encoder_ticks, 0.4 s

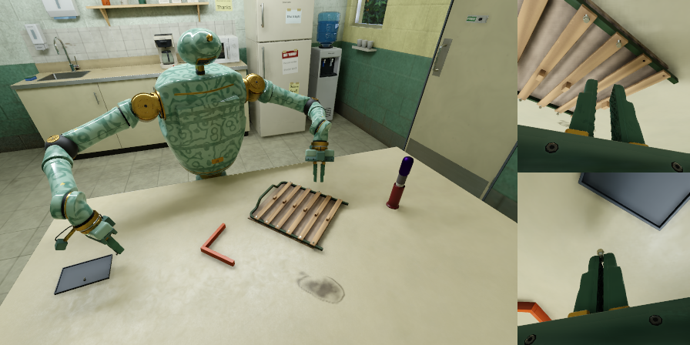R joints 35 78 -35 92 -110 85 39, 452 -468 56, 11 29 -95, -84 -49 -25, 2. L joints 52 63 -47 110 90 -76 24, 537 293 95, 40 -29 -87, 59 81 1, 15. Torso joints 258. Base. Camera 1150 -319 692, -73 40 -55, 50 87 -3
2449,2932,1648,3090,798,3010,2488,2,2637,2761,1514,3299,3070,1180,2318,15,258,0,0,2048

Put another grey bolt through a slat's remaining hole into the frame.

2394,2894,1700,3171,919,2937,2142,5,2749,2654,1450,3338,3144,1006,2340,15,258,0,0,2048
